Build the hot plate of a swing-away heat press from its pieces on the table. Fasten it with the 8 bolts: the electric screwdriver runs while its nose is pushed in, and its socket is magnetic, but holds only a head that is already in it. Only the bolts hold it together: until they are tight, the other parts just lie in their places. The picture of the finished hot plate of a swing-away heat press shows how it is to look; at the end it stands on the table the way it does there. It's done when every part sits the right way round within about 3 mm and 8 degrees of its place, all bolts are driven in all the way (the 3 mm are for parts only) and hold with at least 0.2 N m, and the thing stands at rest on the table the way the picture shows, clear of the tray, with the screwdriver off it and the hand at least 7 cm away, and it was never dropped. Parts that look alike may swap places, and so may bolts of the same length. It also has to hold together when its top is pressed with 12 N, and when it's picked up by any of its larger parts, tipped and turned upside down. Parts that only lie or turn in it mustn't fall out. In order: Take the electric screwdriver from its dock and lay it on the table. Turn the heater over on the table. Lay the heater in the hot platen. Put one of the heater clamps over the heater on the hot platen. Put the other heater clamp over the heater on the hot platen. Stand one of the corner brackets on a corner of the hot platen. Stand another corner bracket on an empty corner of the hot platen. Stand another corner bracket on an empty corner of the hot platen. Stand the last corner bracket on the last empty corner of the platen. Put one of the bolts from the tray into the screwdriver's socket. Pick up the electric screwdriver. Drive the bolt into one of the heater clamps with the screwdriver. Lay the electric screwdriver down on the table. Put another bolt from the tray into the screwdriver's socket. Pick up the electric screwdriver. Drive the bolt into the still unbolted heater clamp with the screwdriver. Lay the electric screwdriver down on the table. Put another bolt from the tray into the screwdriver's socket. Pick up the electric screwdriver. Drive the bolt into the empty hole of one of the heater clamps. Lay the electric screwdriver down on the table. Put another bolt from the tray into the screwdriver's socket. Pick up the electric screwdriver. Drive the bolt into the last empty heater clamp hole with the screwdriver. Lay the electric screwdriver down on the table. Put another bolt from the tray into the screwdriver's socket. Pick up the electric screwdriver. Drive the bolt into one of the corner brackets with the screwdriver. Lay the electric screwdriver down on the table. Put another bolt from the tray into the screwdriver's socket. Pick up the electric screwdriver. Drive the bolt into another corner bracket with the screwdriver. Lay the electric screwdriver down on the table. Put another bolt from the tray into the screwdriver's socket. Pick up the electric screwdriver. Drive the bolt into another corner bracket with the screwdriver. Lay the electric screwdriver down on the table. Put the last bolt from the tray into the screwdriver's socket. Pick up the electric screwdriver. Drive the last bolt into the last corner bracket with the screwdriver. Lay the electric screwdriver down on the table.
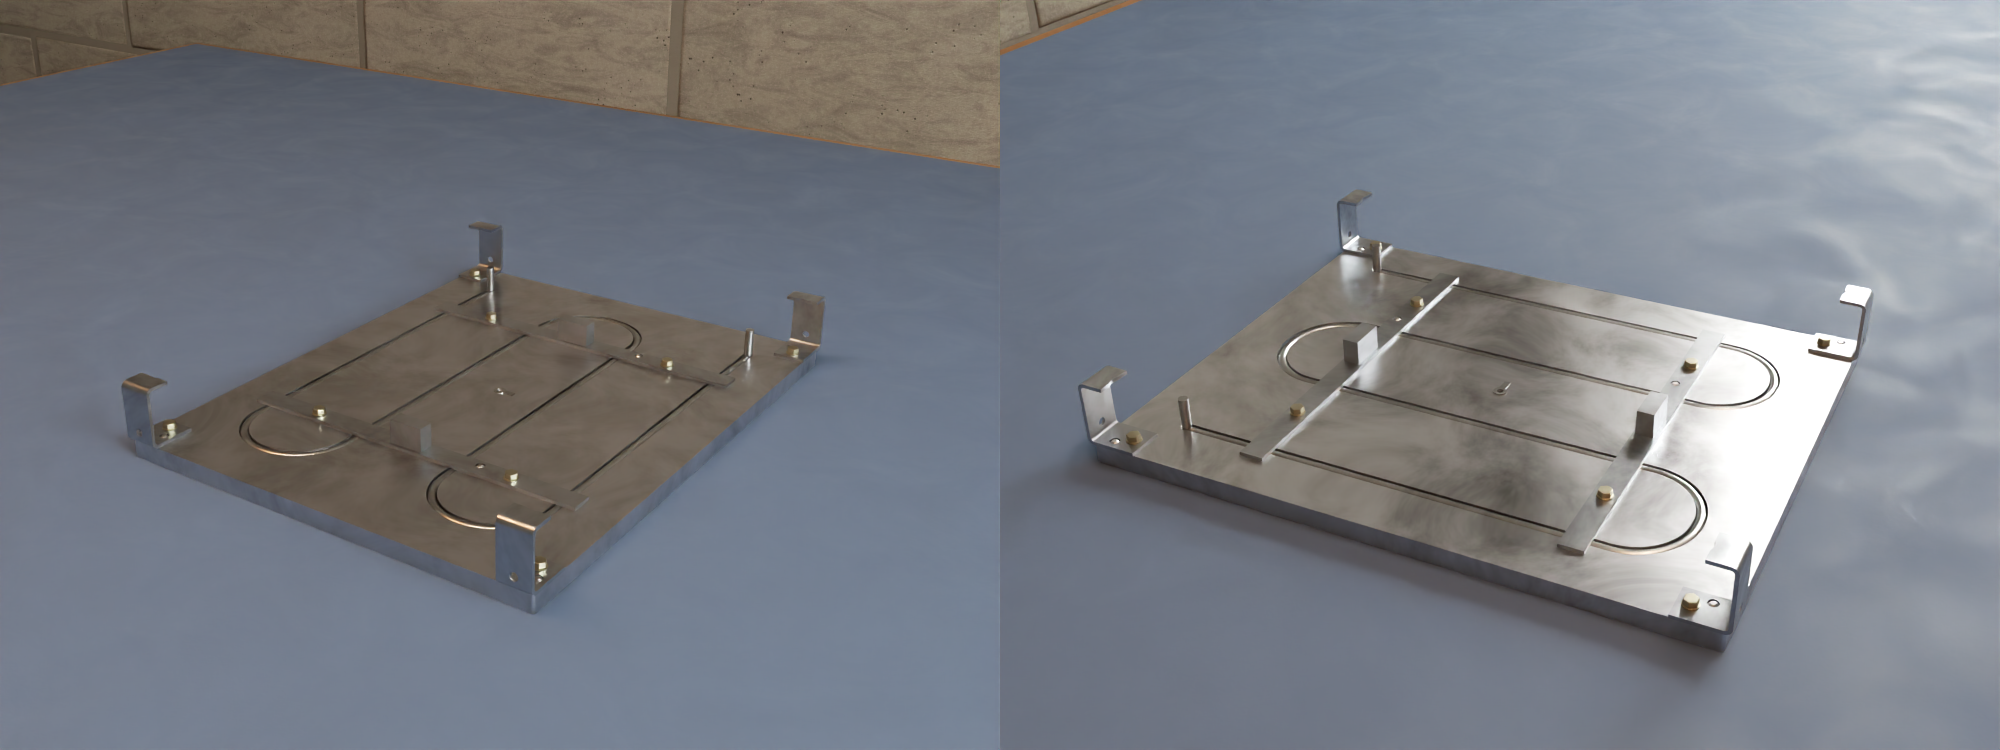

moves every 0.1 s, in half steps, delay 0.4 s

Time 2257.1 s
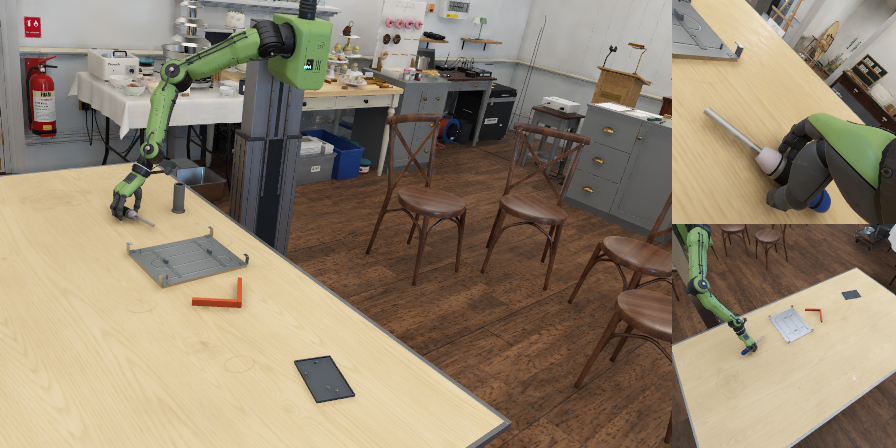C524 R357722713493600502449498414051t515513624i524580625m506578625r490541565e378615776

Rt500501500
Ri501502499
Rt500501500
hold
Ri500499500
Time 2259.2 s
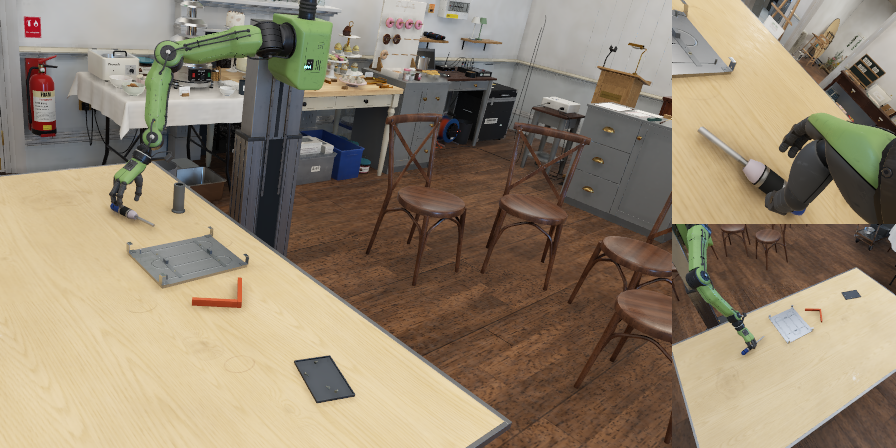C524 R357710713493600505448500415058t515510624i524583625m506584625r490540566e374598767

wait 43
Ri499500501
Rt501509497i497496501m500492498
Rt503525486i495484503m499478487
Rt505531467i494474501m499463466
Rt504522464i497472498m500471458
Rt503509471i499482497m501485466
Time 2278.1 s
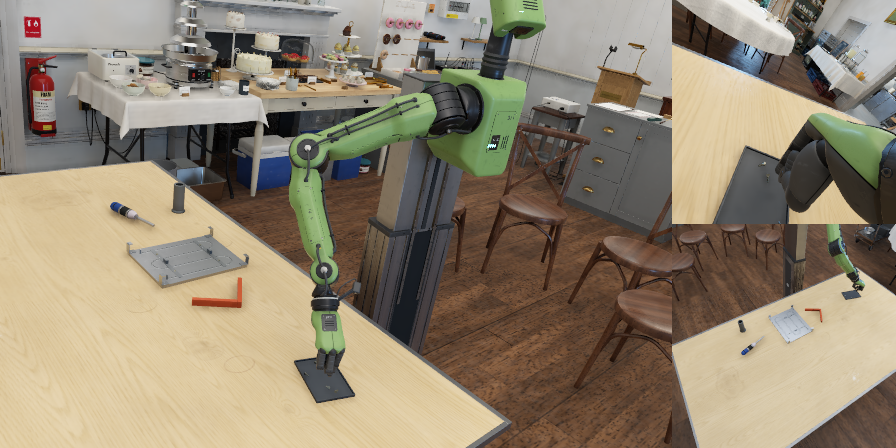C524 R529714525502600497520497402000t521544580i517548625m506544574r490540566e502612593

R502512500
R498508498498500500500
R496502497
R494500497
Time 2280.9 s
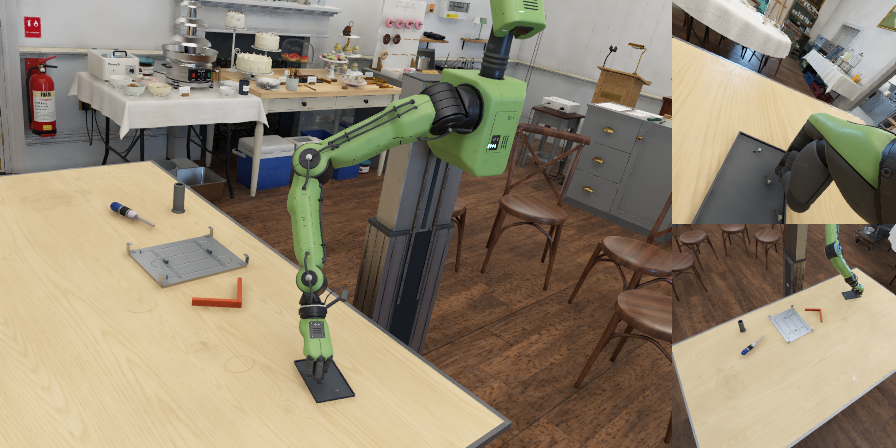C524 R523718524503600495520494402000t521544580i518546624m506544574r490540566e504616595

hold
hold
hold
hold
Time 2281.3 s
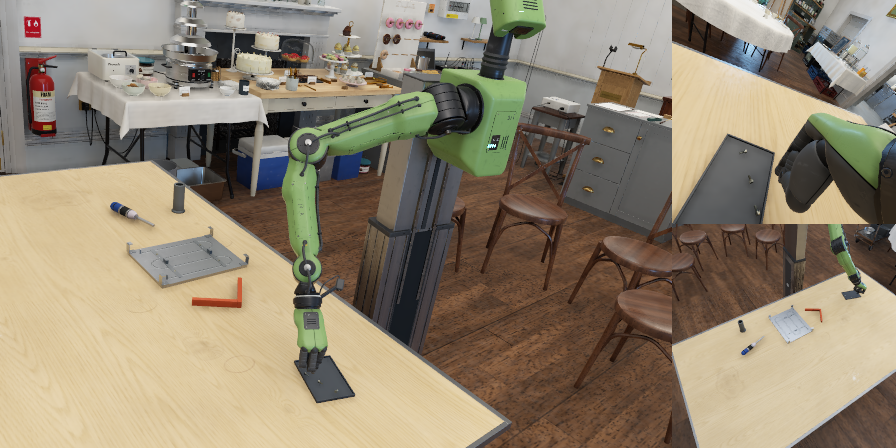C524 R519711523502600501520500402000t521544580i518546624m506544574r490540566e500605588

hold
R500500500
hold
hold
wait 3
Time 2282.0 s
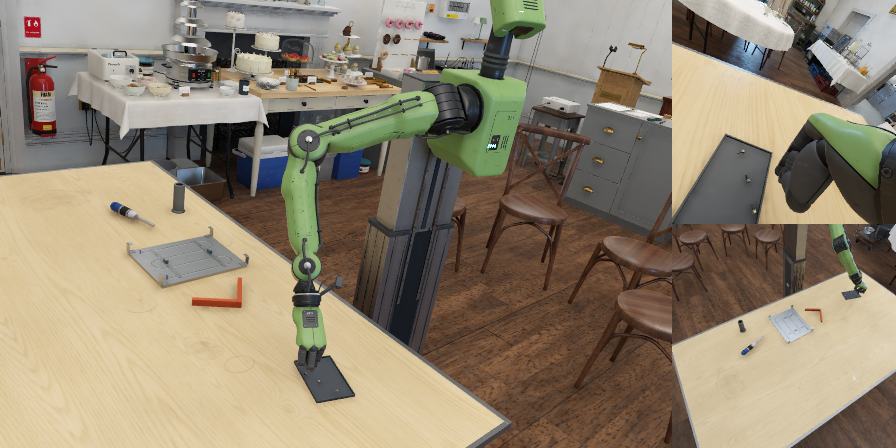C524 R518710523502600502520501402000t521544580i518546624m506544574r490540566e500603587

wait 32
Rt500500501i500503501
Rt500501509i498513504
Rt498489533i497534505
Rt495463542i497549501
Rt494445530i499546497
Rt497460512i501530495
Rt499478499i501515496
Rt500492498
hold
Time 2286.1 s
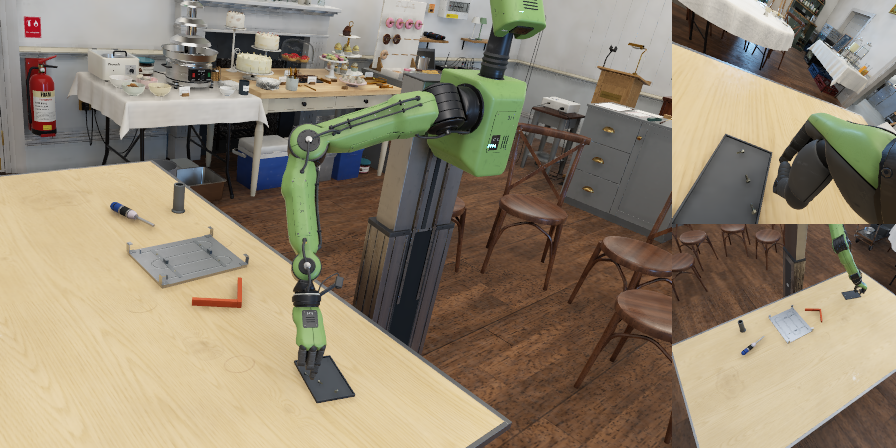C524 R518710523502600502520501402012t519533612i515576629m506544574r490540566e500603587

hold
hold
hold
hold
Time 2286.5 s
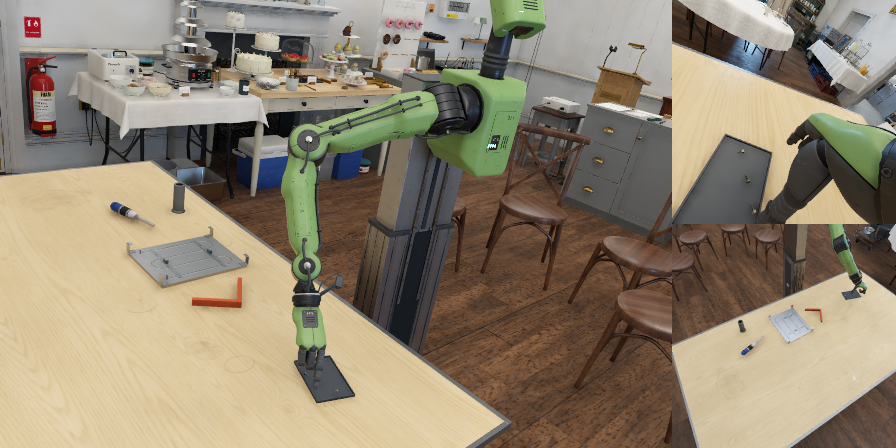C524 R518710523502600502520501402069t515490623i516605624m506544574r490540566e500603587

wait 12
R500496500502508500500t500514502i500486502
R500490498504522501500t500516500i499482498
R500488498506532501500t500515497i500485495
R498486500504536501500t500511491i500488485
R496486501504536501500t501512484i501489485
R495486503502536502500t501510486i501490489
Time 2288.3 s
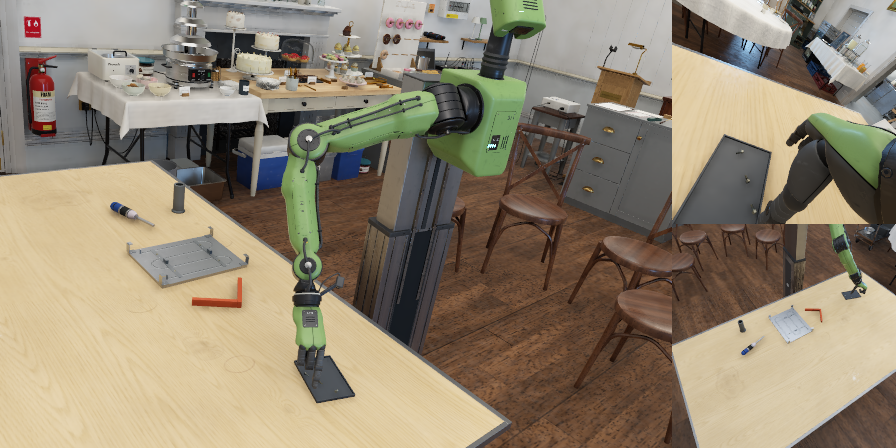C524 R518710523502600503516502401060t515495624i515597625m506544574r490540566e500603587

R493486505500536502500t501511491i502490496
R491484505498536502500t501510497i502489500
R491482505496536501500t501512499i501488500
R489482506495536503500i500493500
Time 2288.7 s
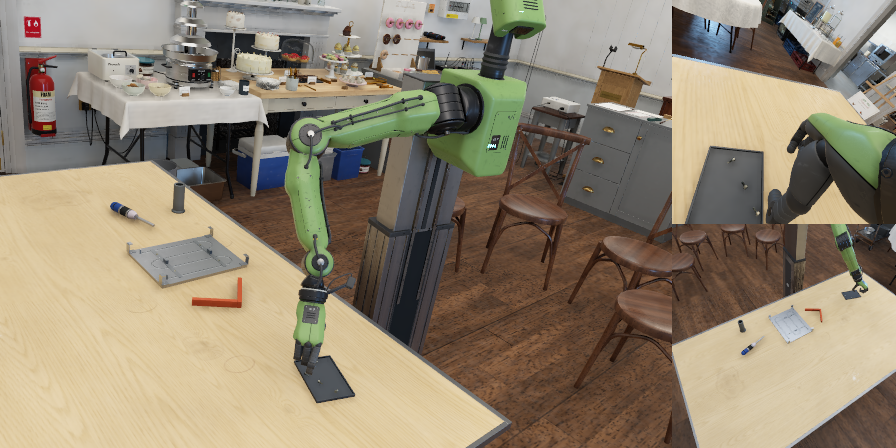C524 R518707523503600505491506401033t516513612i516577609m506544574r490540566e500599583

R486484510493536503500i500495500
R488482510491536503500t500504500i500497500
R490482512489534502500t499500500
R490480512487534502500t500504497i502490496m500500498r500500498
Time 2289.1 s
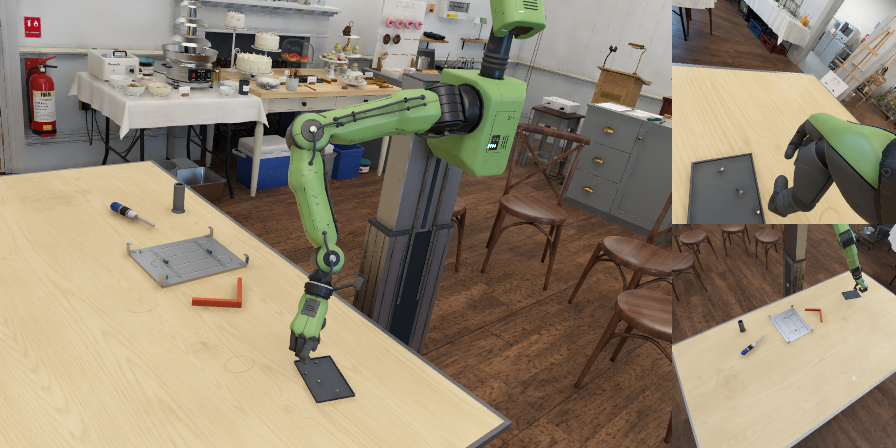C524 R516704524503600503465503406013t517526606i518564608m506544574r490540566e500595580

R490482510489526502500t501512493i503484491m500500497r500500497
Rt503518491i504483489m500500497r500500497
Rt500499503i498508504m500500502r500500502
R500500502500500500500i498510505
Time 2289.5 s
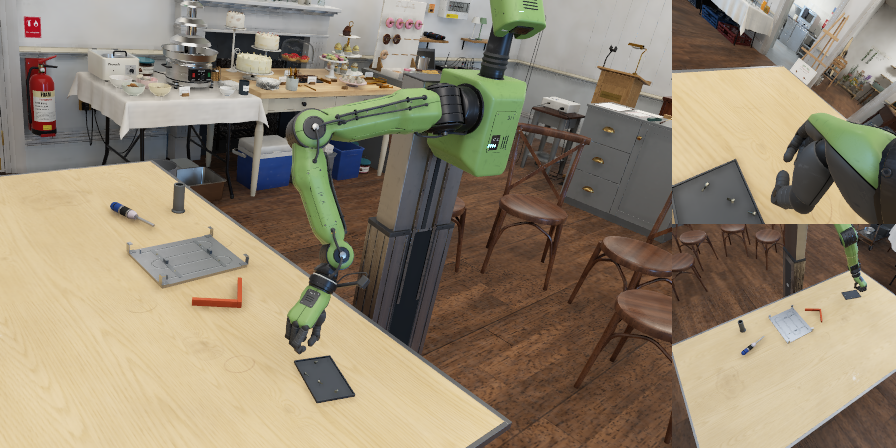C524 R514700526501600495442497418007t517531606i518561608m506544574r490540566e500592578

Ri498509505
hold
hold
B498500502
